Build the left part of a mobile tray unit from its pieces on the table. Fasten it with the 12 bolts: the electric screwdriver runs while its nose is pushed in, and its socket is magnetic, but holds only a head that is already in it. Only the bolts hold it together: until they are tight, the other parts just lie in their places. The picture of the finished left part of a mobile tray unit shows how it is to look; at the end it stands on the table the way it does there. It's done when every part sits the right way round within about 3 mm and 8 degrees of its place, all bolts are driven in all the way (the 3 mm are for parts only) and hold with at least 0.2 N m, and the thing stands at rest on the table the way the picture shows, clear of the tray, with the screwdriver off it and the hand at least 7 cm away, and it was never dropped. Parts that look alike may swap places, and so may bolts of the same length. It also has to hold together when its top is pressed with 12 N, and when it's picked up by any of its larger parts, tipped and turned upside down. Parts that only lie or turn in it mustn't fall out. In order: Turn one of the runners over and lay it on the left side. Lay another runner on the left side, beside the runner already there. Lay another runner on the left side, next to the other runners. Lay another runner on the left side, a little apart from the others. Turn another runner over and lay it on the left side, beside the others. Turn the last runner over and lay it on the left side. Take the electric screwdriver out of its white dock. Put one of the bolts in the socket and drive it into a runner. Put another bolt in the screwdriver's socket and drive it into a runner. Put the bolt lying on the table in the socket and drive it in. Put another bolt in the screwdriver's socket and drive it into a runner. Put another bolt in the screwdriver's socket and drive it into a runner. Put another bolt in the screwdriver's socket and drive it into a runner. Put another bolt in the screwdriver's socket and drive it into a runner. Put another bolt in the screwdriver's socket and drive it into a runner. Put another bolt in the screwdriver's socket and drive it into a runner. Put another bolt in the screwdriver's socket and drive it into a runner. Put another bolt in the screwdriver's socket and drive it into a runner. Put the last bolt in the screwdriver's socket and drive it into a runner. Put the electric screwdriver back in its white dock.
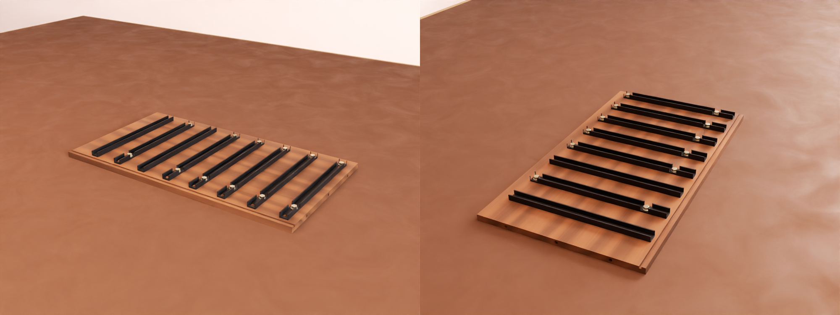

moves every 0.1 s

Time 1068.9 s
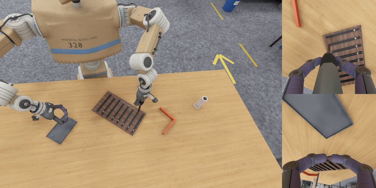C560 R423699317549587508458515590006t500488630i500511631e341630336 L525679337501600500433501426023t500519645i500480646e531593393

R485503486479466510500
R483504485480464511500e516484492
R483504485481465511500
R484503485481465511500
R484504485482463511500 L500497502
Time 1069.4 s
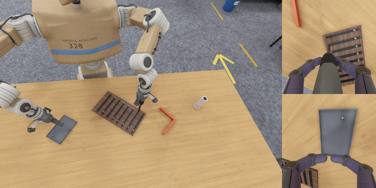C560 R414702308531595500412528538006t500488630i500511631e347623333 L525679337501600500433501426023t500519645i500480646e531594393

R484506486485462513500
R484506485488462514500
R484506485490462514500
R485505484490463514500
R486507486491467513500
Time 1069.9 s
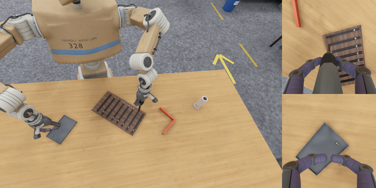C560 R406706299511599493405508469006t500488630i500511631e356619331 L525679337501600500433501426023t500519645i500480646e531594393

R488509489492473511500
R492512494495482507500
R497515498497491503500
R499517501499496501500
R499515502
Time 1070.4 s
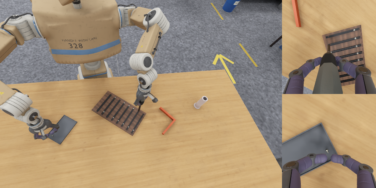C560 R402713295503599487418495442006t500488630i500511631e359621330 L525679337501600500433501426023t500519645i500480646e531594393

R499509502
R500502502
hold
hold
hold
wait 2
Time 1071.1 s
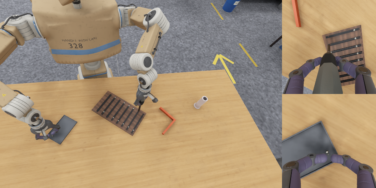C560 R402716295504599487419495442006t500488630i500511631e359623330 L525679337501600500433501426023t500519645i500480646e531594393

hold
hold
hold
hold
hold
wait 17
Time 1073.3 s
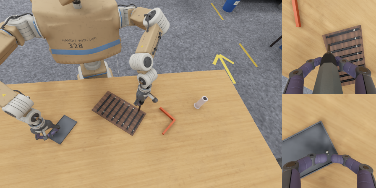C560 R402716295504599487419495442006t500488630i500511631e359623330 L525679337501600500433501426023t500519645i500480646e531594393

hold
hold
hold
L500499502
L500502503
L499504503
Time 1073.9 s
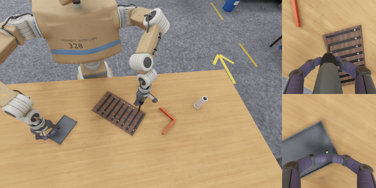C560 R402716295504599487419495442006t500488630i500511631e359623330 L525680338501600500432501426023t500519645i500480646e531594393

hold
L500500502
hold
L500499502
L500499502
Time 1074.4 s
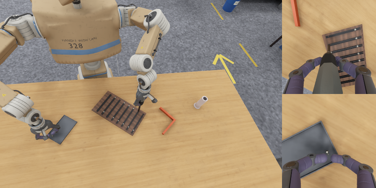C560 R402716295504599487419495442006t500488630i500511631e359623330 L525681338501600500433501426023t500519645i500480646e531595393

L500500502
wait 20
Lt500478490
hold
hold
hold
hold
hold
hold
hold
hold
hold
L500499502
L500501502
L500504502
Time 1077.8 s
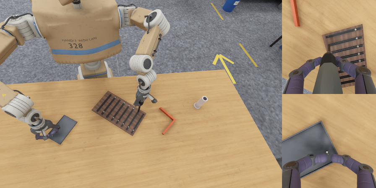C560 R402716295504599487419495442006t500488630i500511631e359623330 L525682338501600499433501426023t500519645i500480646e532595392

L500505502
L500507502
L500509502
L500510502
L500511502
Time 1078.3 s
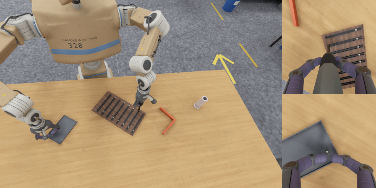C560 R402716295504599487418495442006t500488630i500511631e359623330 L525683338502600499433500426022t500518645i500479646e532596392

L501512502
L501513502
L501514503i500534484
L501515503
hold
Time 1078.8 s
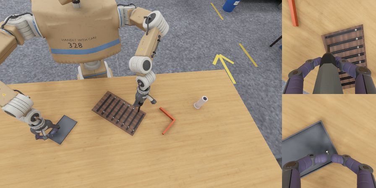C560 R402716295504599487418495442006t500488630i500511631e360623330 L525684337502600499433500426022t500518645i500479645e532597392

hold
hold
L502515503
hold
L501515504
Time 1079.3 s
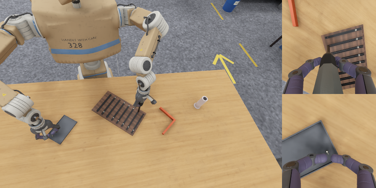C560 R402716295504599487418495442006t500488630i500511631e360623330 L525684337502600499433500426022t500518645i500479645e532597391

hold
L501515503
hold
hold
L501515504
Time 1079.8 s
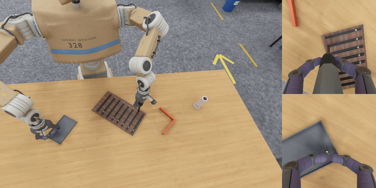C560 R402716295504599487419495442006t500488630i500511631e360623330 L525684337502600499433500426022t500518645i500479645e531597391

hold
hold
L501515503
hold
L501515503
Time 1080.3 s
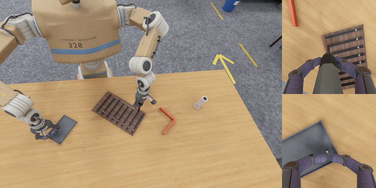C560 R402716295504599487418495442006t500488630i500511631e360623330 L525684337502600499433500426022t500518645i500479645e532597391

hold
hold
L501515504
hold
hold
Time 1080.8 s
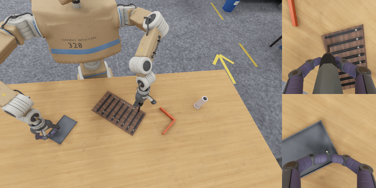C560 R402716295504599487418495442006t500488630i500511631e360623330 L525684337502600499433500426023t500518645i500479645e532597391

Le508520494
hold
hold
hold
L501515503
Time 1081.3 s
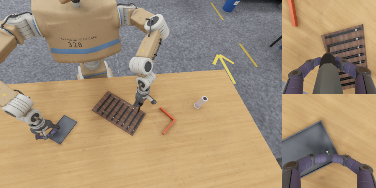C560 R402716295504599487419495442006t500488630i500511631e360622330 L525684337501600499433500426023t500518645i500479645e534600391

hold
hold
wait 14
L501511503
L500507503
L500502503
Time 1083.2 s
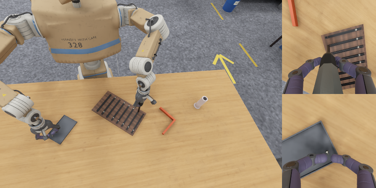C560 R402716295503599487418495442006t500488630i500511631e360622330 L525684337501600499433500426023t500518645i500479646e533600391

L500497503500501501500
L504497507497501504500
L508500511493500507500
L511502514491500510500t500478490
L511502515490500511500
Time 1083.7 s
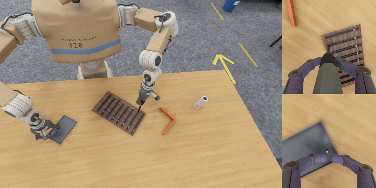C560 R402716295504599487419495442006t500488630i500511631e359622330 L528683341492599489433487427023t500518645i500479646e545599399

L511503514491500511500
L511504513491500511500
L511505512491500510500
L511505513490500510500
L509502512492500509500
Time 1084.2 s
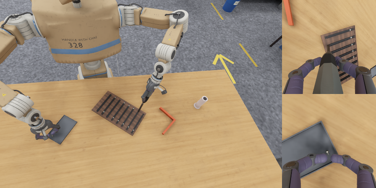C560 R402716295503599487418495442006t500488630i500511631e359622330 L533685347477593472437464431023t500518645i500479646e563605416

L507497510494500508500
L504487506
L502478504498501502500
L500475502
L499477501
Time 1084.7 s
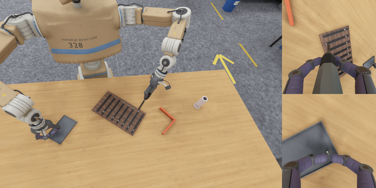C560 R402716295503599487419495442006t500488630i500511631e359622330 L535677348471590468439457434023t500518645i500479646e568606425

L499485500
L499493501
hold
hold
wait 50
R501501500500501500500
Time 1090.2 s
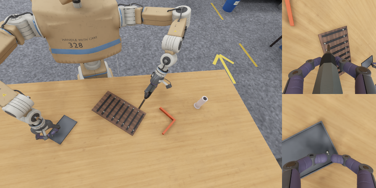C560 R402716295503599487419495442006t500488630i500511631e359622330 L535675348471590468439457434023t500518645i500479646e567604425

R502503500500502500500
R501503500500502500500
R500502499
R500502500
R500502502
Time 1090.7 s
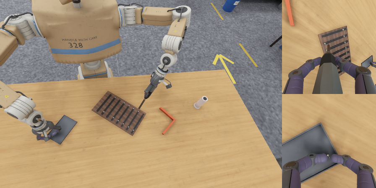C560 R403718294503599487417495444006t500488630i500511631e361624330 L535675348471590468439457434023t500518645i500479646e567604425

R499502502
R499502502
hold
hold
hold
Ri500501501
hold
hold
Rt500500501
hold
R499500501
hold
hold
hold
Rt500499501i500502502
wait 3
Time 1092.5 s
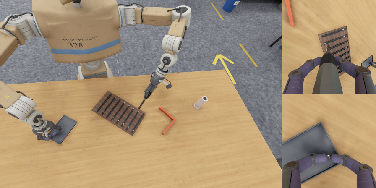C560 R403718295503599487417495444005t500489630i500511630e361624330 L535675348471590468439457434023t500518645i500479646e567604425

Rt500504501i500496501
Rt500505500i500495500
Ri500495500
Rt500500499i500499499
Rt500502499i500496498
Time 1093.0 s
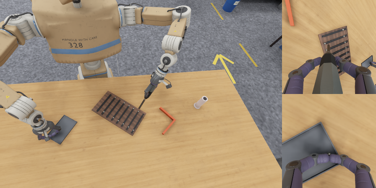C560 R403719294503599487417495444000t500493630i500507630e361624330 L535675348471590468439457434023t500518645i500479646e567604425

Rt500503498i500494497
hold
hold
R499499501
R499495501
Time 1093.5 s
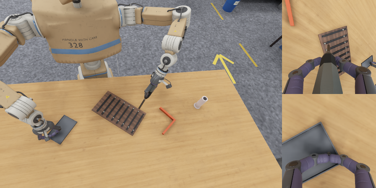C560 R403719294503599487417495444000t500493630i500506630e361624330 L535675348471590468439457434023t500518645i500479646e567604425

R499492502
R500489502
R499491501
R499494501
hold
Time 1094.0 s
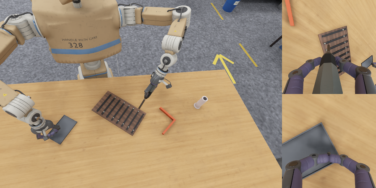C560 R403715295503599487417495444000t500493630i500506631e360622330 L535675348471590468439457434023t500518645i500479646e567604425

hold
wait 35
R500492501500501500500 L492495503501501499500
R501482502500502500500 L481491506502503497500
R504479505502509497500 L468485510503506494500e485481485
R507483508505520492500 L458480513504508492500
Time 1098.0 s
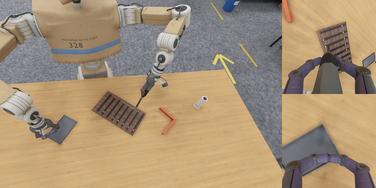C560 R404710295504599488414497449000t500493630i500506631e359619330 L528672350474592472434461435023t500518645i500479646e565600422

R510490511507528489500 L451478514505509491500
R512494513508532488500 L445480514505510490500
R512495514508533487500 L445482513506510491500
R513494514508534487500 L445482515506510491500
R513494514510534488500 L445485515506510492500e448477476
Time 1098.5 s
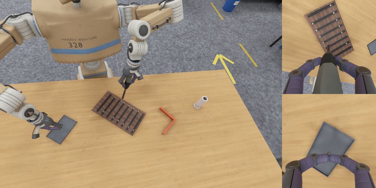C560 R410707302520598495402520504000t500493630i500506631e352623332 L501663356486598485419480445023t500518645i500479646e546586408

R513494513512532489500 L447491513506510492500
R514494513514532489500 L448494512506509492500
R515494513516533489500e493507503 L447494513506509493500
R515495514516532490500 L455495513505508494500
R514495515516531490500 L469496510503506496500
